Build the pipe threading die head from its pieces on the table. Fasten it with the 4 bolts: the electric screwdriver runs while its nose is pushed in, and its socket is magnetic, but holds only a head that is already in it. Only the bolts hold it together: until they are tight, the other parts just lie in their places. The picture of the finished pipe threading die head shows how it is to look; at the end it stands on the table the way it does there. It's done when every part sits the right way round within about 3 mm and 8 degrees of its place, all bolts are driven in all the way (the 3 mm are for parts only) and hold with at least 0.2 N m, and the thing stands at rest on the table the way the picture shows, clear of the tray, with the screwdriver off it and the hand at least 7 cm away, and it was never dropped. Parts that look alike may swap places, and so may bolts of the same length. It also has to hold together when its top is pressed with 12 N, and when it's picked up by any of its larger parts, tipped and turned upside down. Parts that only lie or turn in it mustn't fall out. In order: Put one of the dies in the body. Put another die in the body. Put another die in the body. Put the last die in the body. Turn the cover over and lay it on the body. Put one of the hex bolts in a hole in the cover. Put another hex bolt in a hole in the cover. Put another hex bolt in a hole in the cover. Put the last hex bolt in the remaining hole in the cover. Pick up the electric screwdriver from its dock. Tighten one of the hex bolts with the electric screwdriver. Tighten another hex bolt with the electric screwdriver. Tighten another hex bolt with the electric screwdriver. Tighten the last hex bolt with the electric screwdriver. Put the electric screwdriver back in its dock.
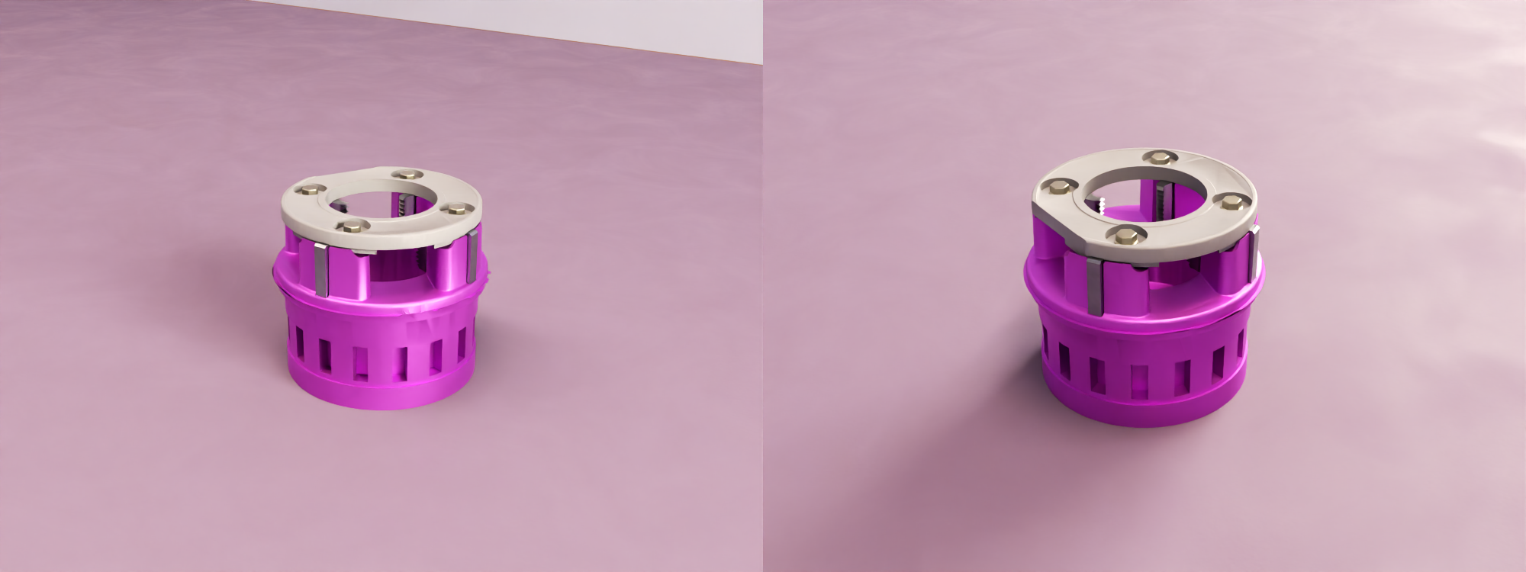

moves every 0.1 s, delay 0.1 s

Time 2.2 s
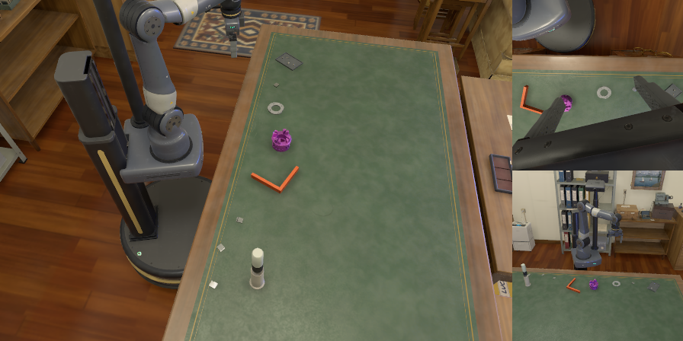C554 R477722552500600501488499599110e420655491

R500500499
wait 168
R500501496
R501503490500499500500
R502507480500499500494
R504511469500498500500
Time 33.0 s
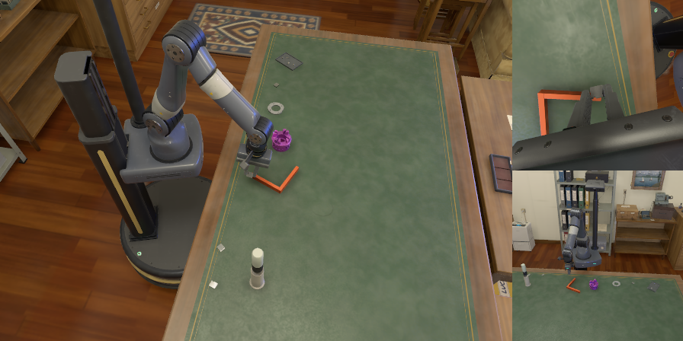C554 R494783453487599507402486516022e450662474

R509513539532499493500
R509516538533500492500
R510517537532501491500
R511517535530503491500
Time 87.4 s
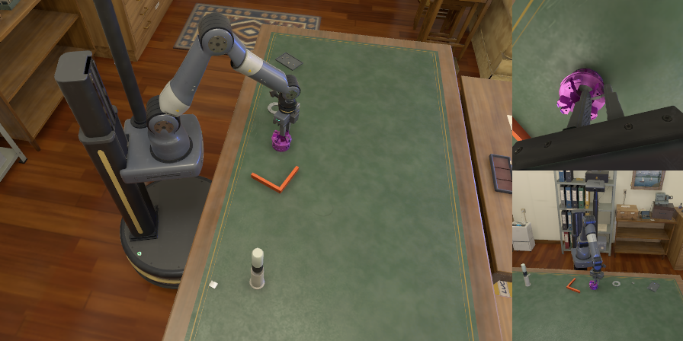C554 R528790507500600500560500580022e469672497

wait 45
R499500500500500500515
R499500500500500500509
hold
R499499499
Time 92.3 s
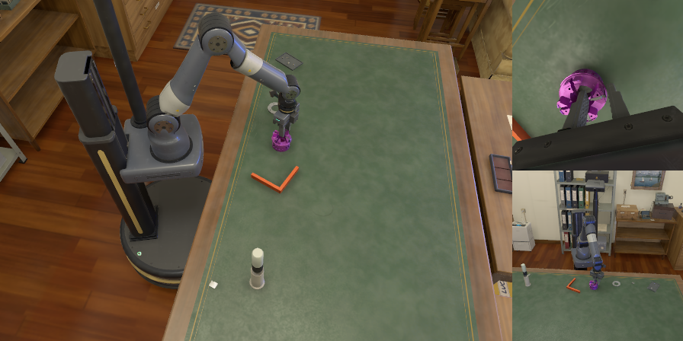C554 R528791508500600500560500580031e469672497

R499497499
R499492498
R498486494499501500500
R493485482497504500500
R488488469495507500500
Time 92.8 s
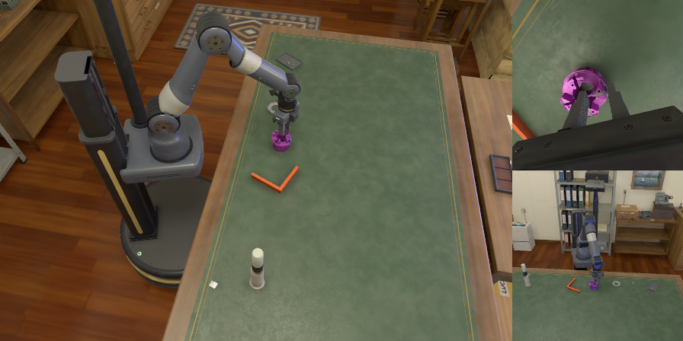C554 R527787506500600499561501579031e467670497

R484493459494510499500
R481497453492512499500
R480497451492513500500
R481496451492513499500
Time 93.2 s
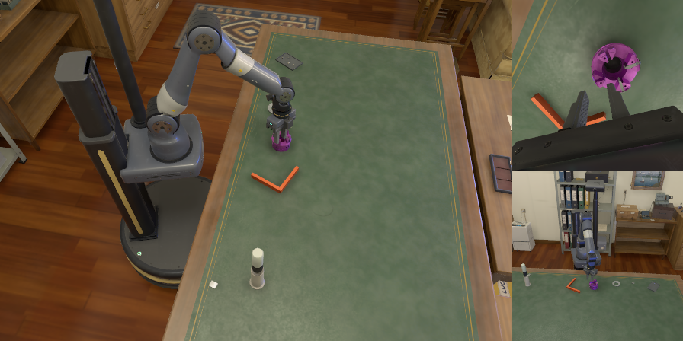C554 R521784490500600490571507570031e461666492

R482496450492513499500
R481497450492513499500
R480497450492513499500
R479497451492513499500
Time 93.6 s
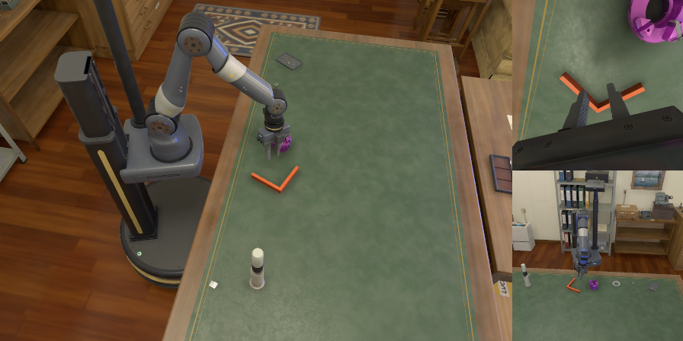C554 R513783468498598479584513553031e456664485

R480498451492514499500
R480498452493514498500
R480499451493514498500
R480500451492514499504
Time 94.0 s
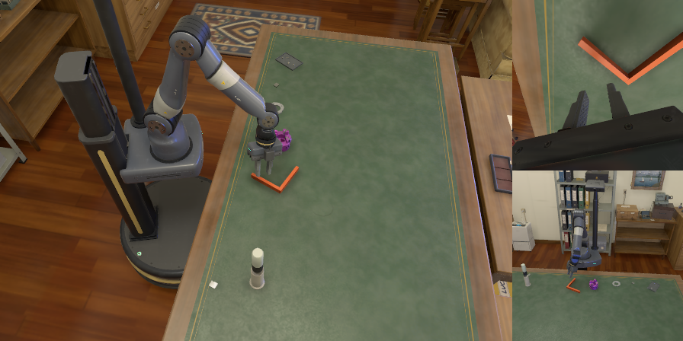C554 R504782447495595470593515533031e452663479

R481503453492514499500
R481504454493514499500
R481504454493513499497
R482504453493513499500
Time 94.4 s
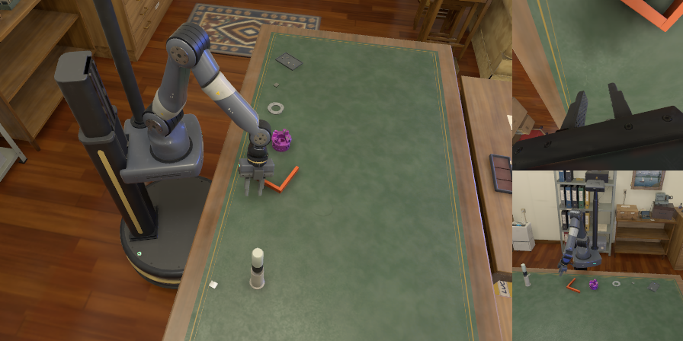C554 R495783427489592462598516511035e453664472

R482504453493513499500
R480504453492513499500
R480505454492512499500
R480507454493511499500
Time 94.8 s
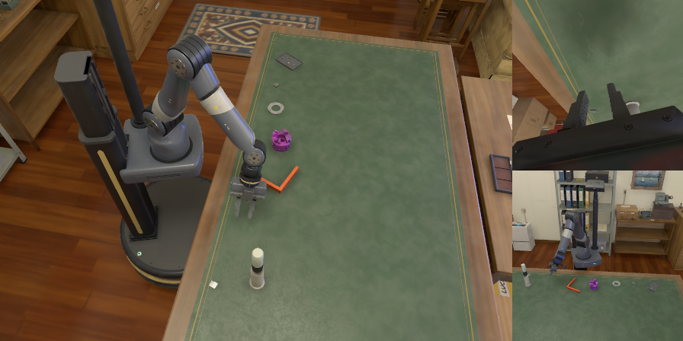C554 R487785406482588456598515490032e454667463

R480507455493511498500
R479507454492511498500
R479507452492510498500
R480507451492509498500
